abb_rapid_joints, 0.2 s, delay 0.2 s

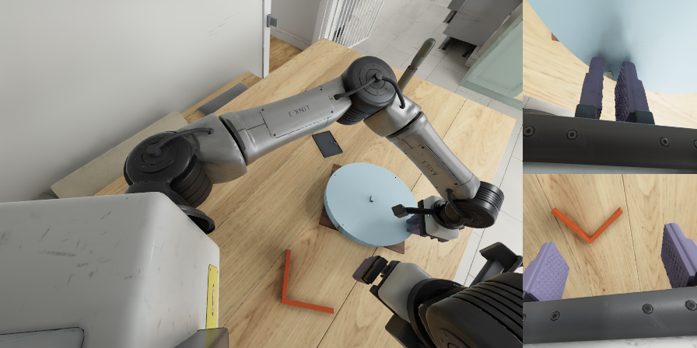R joints 92 13 -75 121 90 -99 67, 362 38 274, 13 11 -98, 64 -77 0, 94. L joints 93 28 -115 79 -82 68 26, 608 181 66, 0 0 -100, 38 92 0, 16. Torso joints 492. Base. Camera 165 66 624, 4 49 -87, 100 -8 0
T_ROB_R: MoveAbsJ [91.8,13.4,-74.8,120.6,90.1,-98.5,66.8], vmax, fine, tool0;
T_ROB_R: g_MoveTo 94.0;
T_ROB_L: MoveAbsJ [93.5,28.2,-114.8,78.7,-82.0,67.8,25.9], vmax, fine, tool0;
T_ROB_L: g_MoveTo 15.5;
Set_torso [491.6];
Set_base [0.0,0.0,0.0];

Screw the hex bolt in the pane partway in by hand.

T_ROB_R: MoveAbsJ [92.2,13.3,-74.4,120.4,90.7,-98.8,66.8], vmax, fine, tool0;
T_ROB_L: MoveAbsJ [95.1,27.9,-116.6,79.1,-80.4,67.0,73.6], vmax, fine, tool0;
Set_torso [486.1];
